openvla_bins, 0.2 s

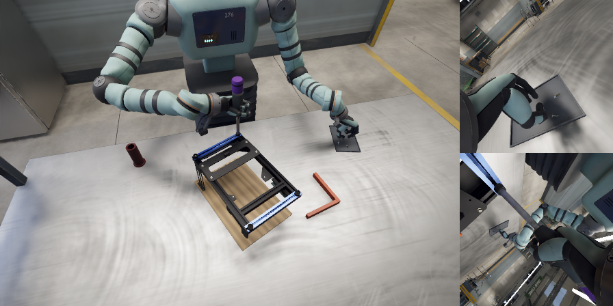R 73 -130 730, 94 32 -8, 27 -61 74, 0, tips 31 55 86, 16 29 61, 5 27 61. L 476 -62 967, 5 74 67, -99 11 -5, 5, tips 15 -27 90, 15 -52 92, 5 -36 62. Base. Camera 744, -4 -64 -77

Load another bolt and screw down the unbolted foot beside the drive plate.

128 129 129 128 128 128 0 128 128 128 128 128 128 128 128 128 128 128 128 128 128 128 16 128 128 128 128 128 128 128 128 128 128 128 128
